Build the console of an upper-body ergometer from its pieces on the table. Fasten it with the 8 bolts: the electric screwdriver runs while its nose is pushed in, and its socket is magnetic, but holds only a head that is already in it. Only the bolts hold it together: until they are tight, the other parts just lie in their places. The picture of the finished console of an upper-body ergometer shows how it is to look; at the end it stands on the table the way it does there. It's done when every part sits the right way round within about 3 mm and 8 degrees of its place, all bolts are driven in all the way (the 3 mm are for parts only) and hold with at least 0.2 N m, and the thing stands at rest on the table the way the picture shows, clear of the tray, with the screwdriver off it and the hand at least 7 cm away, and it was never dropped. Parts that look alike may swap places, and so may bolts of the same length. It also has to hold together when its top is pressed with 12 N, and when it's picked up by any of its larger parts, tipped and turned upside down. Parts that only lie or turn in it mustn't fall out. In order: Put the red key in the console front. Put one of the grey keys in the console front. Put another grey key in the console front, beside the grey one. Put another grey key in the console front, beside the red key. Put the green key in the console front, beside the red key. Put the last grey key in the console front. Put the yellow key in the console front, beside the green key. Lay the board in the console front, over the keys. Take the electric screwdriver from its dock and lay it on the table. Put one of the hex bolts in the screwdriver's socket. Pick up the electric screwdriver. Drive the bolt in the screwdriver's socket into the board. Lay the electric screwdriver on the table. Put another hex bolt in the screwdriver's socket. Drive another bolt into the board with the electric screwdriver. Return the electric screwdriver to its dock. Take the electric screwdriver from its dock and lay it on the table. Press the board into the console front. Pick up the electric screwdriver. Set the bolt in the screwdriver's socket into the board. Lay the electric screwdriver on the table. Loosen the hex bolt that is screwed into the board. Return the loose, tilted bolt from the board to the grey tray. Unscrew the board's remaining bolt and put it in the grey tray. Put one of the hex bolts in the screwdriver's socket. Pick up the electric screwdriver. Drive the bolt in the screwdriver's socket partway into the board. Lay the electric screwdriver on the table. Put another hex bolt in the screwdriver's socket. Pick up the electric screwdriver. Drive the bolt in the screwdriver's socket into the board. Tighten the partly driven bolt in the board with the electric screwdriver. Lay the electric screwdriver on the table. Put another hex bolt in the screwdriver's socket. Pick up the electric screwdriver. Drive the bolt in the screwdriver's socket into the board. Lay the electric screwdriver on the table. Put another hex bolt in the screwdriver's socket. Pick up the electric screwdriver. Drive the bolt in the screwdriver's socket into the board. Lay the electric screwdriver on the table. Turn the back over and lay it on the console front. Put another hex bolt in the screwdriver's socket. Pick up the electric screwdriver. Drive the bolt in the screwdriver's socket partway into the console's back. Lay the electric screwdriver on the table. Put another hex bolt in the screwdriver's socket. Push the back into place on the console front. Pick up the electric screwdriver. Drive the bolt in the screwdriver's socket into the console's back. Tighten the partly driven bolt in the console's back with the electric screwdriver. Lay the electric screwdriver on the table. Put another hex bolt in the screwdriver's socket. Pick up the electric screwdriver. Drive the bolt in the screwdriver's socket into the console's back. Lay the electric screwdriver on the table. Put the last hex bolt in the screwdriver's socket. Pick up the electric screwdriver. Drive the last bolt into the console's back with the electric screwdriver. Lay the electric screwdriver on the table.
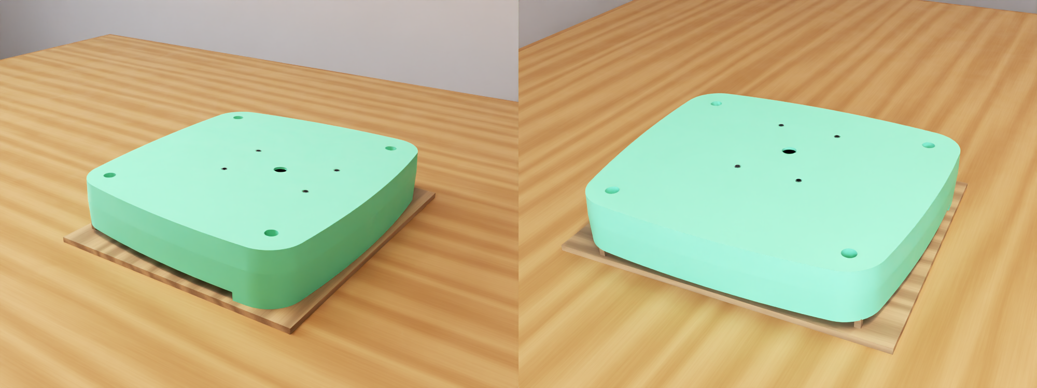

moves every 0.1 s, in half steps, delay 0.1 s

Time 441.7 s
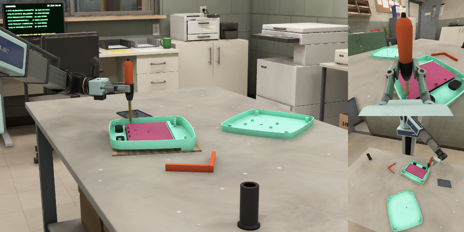C513 R460577685595498470470499405030e398570679

R499500503
R496500501
hold
R497500499
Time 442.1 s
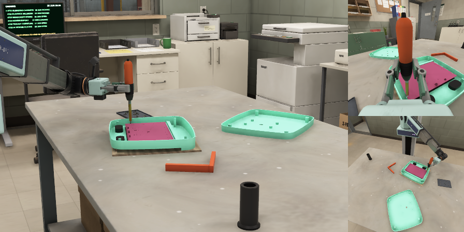C513 R460577685595498470470498405030e398570679

R499498496
hold
R500498496
R501500497
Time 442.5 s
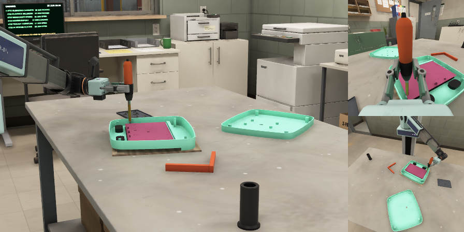C513 R459577685595498470470499405030e397570679

R503502497
R504502499
R504502500
hold
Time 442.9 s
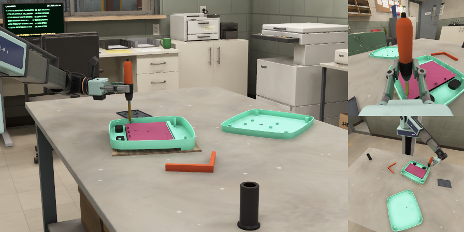C513 R460577684595499470470499405030e398570678

R501498504
hold
R499498503
hold
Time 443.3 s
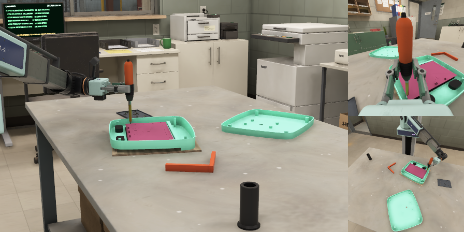C513 R460578685595499470470499405030e398570679

R497500499
hold
R499502498
hold
hold
